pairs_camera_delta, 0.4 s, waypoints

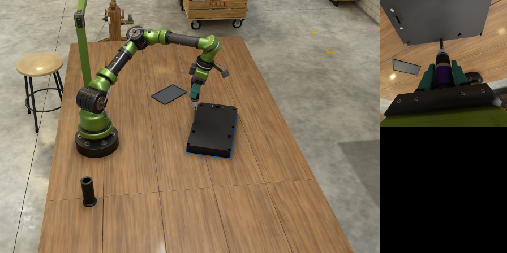R 15 -139 1748, -30 74 60, -12 60 -80, 39. Camera 1902, 3 -79 -61

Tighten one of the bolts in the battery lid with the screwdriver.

position x=+0 y=-2 z=-2 rotation rx=+0.2 ry=+0.4 rz=-0.5 grip=-39
